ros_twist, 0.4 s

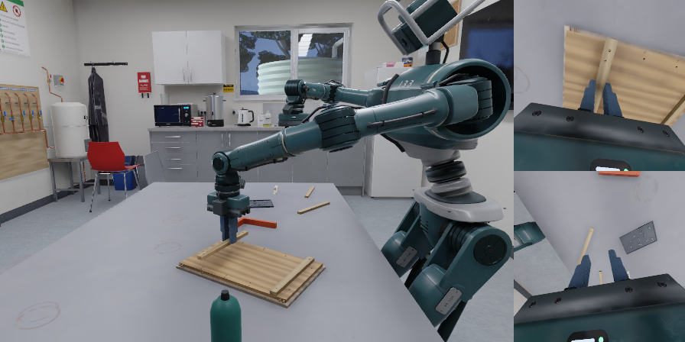R 406 -228 259, 1 0 -100, 99 -13 1, 34. L 598 165 56, -1 0 -100, -86 51 0, 15. Base. Camera 474 1009 404, 6 -98 -19, -100 -5 -1

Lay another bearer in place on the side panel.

right_twist: {linear: {x: -0.031, y: -0.039, z: 0.032}, angular: {x: 0.01, y: -0.01, z: 0.11}}
right_gripper: {position: 0.034}
left_twist: {linear: {x: 0.000, y: -0.001, z: -0.007}, angular: {x: 0.00, y: 0.00, z: 0.00}}
left_gripper: {position: 0.000}
cmd_vel: {linear: {x: 0.000, y: 0.000}, angular: {z: 0.000}}
